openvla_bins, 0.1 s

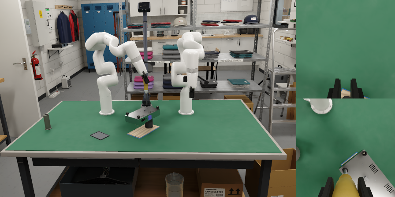R -17 -133 1827, 40 85 34, 23 26 -94, 35. L 290 -31 1719, 4 95 32, -25 32 -91, 14. Camera 797, -3 -95 -32

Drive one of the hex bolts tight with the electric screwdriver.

128 128 128 128 128 128 0 128 128 128 128 128 128 41
